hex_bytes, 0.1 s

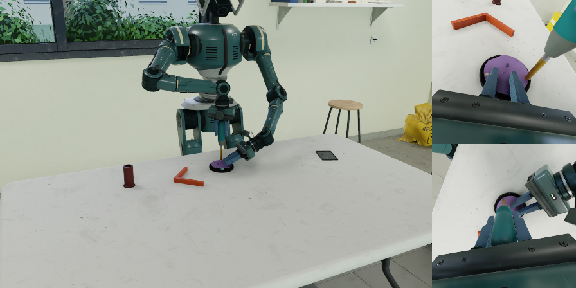R 32 579 1745, 0 100 0, 97 0 -25, 33. L 59 698 1702, -85 47 -24, -27 0 96, 23. Base. Camera 1491, 0 34 94, 100 -1 0

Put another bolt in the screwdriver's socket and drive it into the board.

80280080B800800800DC68017FD806800800800C95800800800
